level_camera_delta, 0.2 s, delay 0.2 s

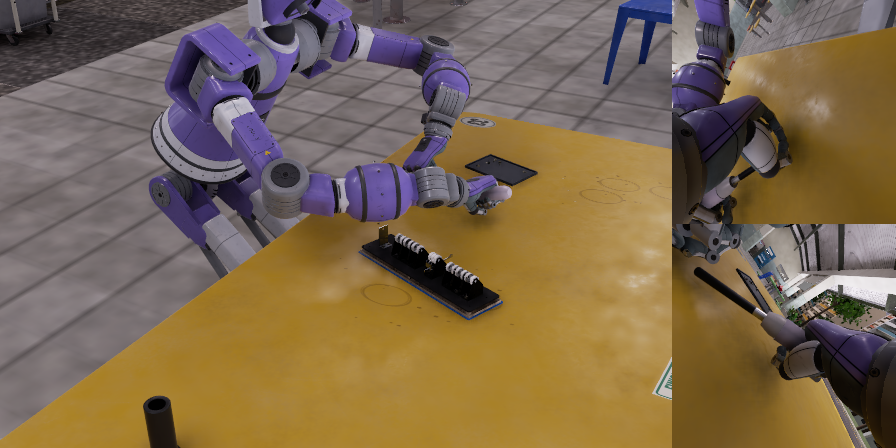R 314 891 1654, 55 83 9, 51 -41 75, 0, tips 35 64 102, 20 40 65, 6 39 65, -10 38 58. L 175 898 1768, 18 95 -24, 79 0 61, 0, tips 18 -41 107, 20 -53 107, 7 -45 63, -10 -43 56. Base. Camera 905, -2 48 88, 100 3 0

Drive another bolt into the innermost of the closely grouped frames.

R500499500500500500500t500501500i500507493m500508494r500507496 L500502500500500499500t500497498i500503498m500500501r500500500 B500500500
